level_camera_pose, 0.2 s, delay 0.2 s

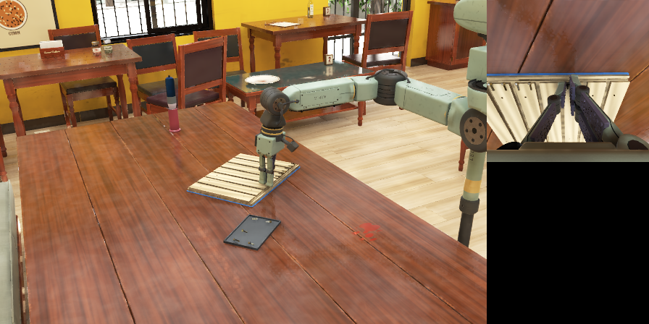R 42 654 1400, -11 99 2, -52 -4 -85, 6. Base. Camera 690, -2 39 92, 100 5 0
R511663600489599502448496415006 B500500500

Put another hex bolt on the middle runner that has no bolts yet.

R510664600489599502448496415000
